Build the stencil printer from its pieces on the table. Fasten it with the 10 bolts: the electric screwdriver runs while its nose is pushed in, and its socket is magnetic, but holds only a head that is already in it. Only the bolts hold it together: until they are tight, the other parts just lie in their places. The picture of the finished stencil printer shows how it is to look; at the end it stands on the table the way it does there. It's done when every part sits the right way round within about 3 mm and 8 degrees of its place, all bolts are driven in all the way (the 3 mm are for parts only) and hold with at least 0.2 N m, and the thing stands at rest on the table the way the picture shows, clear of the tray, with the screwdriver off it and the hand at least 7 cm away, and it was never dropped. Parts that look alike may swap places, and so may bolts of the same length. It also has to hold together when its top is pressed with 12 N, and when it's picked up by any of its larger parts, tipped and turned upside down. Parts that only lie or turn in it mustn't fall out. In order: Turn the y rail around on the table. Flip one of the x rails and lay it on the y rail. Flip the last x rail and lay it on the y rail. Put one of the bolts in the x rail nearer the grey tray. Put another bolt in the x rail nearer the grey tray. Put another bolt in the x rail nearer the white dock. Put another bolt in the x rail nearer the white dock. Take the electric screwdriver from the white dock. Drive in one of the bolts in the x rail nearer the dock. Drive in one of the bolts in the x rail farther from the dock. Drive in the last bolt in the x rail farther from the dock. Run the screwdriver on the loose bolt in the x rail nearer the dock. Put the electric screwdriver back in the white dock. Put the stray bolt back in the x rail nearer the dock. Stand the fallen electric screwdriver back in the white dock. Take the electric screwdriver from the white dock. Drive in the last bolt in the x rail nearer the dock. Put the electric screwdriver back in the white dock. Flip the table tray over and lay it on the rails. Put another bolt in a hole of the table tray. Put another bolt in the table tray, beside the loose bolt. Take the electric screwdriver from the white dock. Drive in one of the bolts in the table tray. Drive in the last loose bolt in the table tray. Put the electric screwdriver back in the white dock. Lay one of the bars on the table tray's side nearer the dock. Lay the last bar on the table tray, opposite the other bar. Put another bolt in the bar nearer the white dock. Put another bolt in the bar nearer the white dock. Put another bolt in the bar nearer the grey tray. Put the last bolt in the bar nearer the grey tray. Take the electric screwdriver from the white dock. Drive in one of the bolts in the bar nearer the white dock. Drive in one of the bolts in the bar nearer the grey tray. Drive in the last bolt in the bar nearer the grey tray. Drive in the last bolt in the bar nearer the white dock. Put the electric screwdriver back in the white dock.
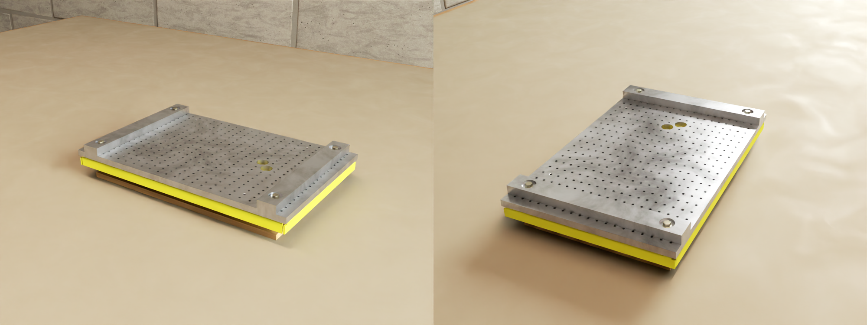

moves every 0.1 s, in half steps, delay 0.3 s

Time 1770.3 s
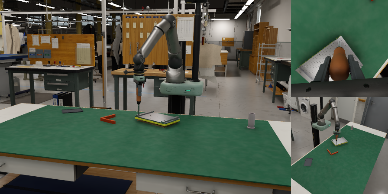C511 R494593714500600500471501596034e543472758

hold
hold
hold
hold
hold
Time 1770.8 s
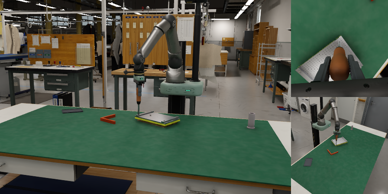C511 R494593714500600500471501596034e543472758

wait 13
R500504500
R500502500
R500498500
R500498500500498500500
R500500500500494500500
R498500500500492500500
R500500500500492500500e488496507
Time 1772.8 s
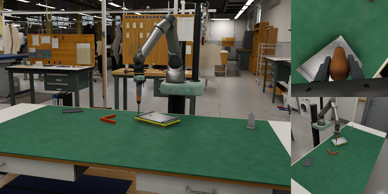C511 R494592714500600500471501596034e543472758

R500498500500494502500
R500496500
R500494500
R499492498
R499492498
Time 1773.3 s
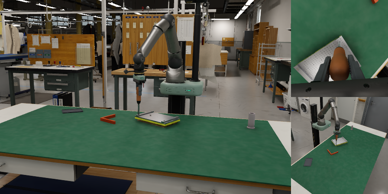C511 R494592714500600500465501594034e542471760

R500494500
hold
R500498500
hold
hold
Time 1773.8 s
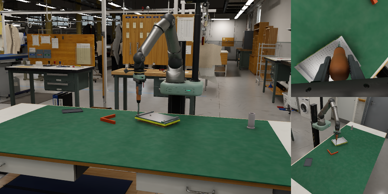C511 R494591714500600499465500594034e542470760

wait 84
R500496500
R500490500
R504484499
R512478493
R523476483
R533480473
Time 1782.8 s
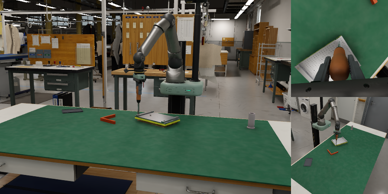C511 R494590714500600499465500594034e542470760

R546486462500502500500
R555490449500504498500
R562494447
R562496447500502500500
R564496447498504500500
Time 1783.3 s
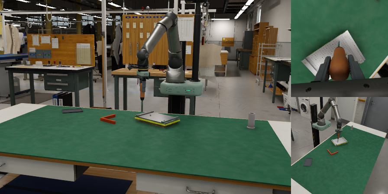C511 R500585710500600499465500594034e547468761

R564496445498504500500
R564496447e538516478
R561494449500502500500
R559494452500504500500
R547496458
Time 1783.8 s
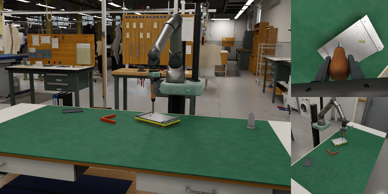C511 R519584693501600499469501595034e555471756

R539498466
R526498477
R515498487500502500500
R507498496
hold
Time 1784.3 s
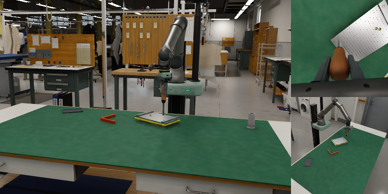C511 R533583681500600499471501596034e563475751

hold
hold
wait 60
R498502500
R496508499
R495516497
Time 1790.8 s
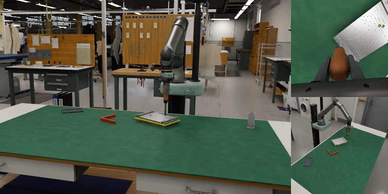C511 R536583679500600499472501596034e564476751

R491524496
R491524496
R495518497
R498512500
R500506502
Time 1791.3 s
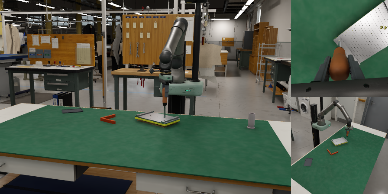C511 R534588678501600500472501596034e562478748

R500504502
hold
R500504500
hold
R502506500
